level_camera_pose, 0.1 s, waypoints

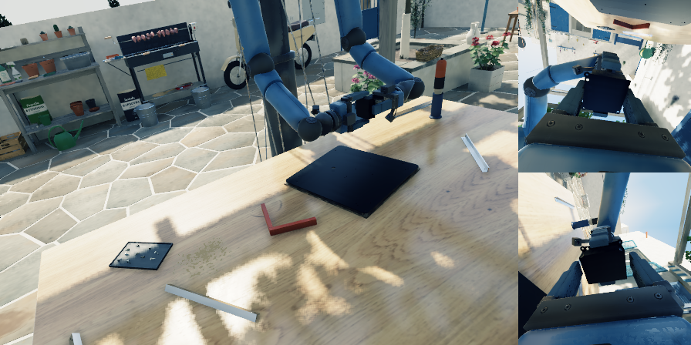R 287 392 1032, 87 0 49, 0 -100 0, 86. L 298 393 1039, -87 0 -49, 49 0 -87, 67. Base. Camera 1342, -8 49 87, 99 16 0
R572598508587500549500400500086 L575598510413500451549500413067 B500500500

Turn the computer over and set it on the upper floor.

R572598508587500549500400500046 L575598510413501451549501413057
